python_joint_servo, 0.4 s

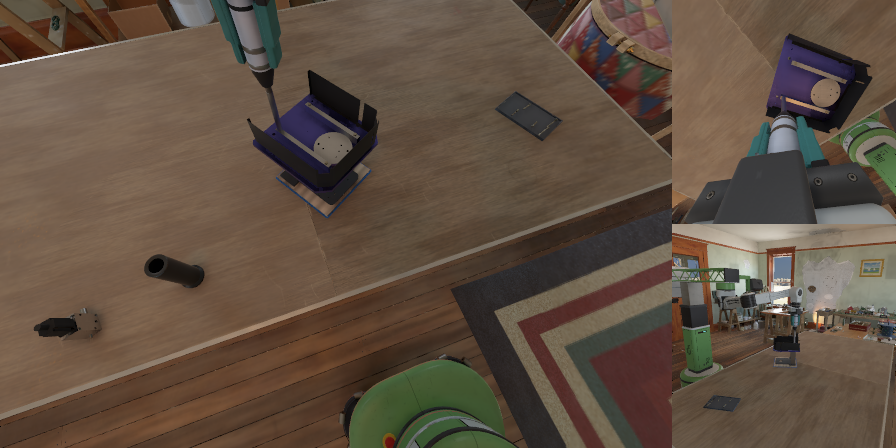R joints 27 96 -81 102 98 -98 107, 853 158 290, 0 1 -100, -52 -85 -1, 36. Torso joints 377. Base. Head -20 68. Camera 495 176 512, 34 -13 -93, -34 -94 0
arm.servo_j([0.470, 1.680, -1.407, 1.775, 1.714, -1.703, 1.874])
arm.gripper.move(0.036)
torso.move(0.377)
base.move(0.000, 0.000, 0.000)
head.move(-0.350, 1.195)

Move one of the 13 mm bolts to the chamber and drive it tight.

arm.servo_j([0.460, 1.682, -1.407, 1.772, 1.712, -1.705, 1.882])
arm.gripper.move(0.001)
head.move(-0.352, 1.194)
